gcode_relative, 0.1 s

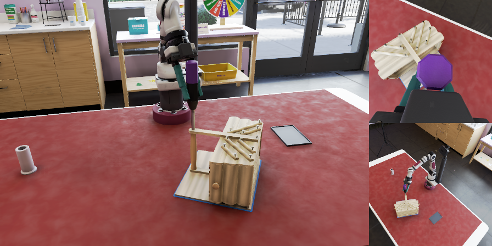R 427 6 266, 47 18 -87, 35 -94 -1, 31. Camera 1202 -152 570, -88 15 -45, 18 98 -2

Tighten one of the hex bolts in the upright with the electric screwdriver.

G91 G1 X0.0 Y0.0 Z5.1 A0.0 B0.0 C0.0 S0.0
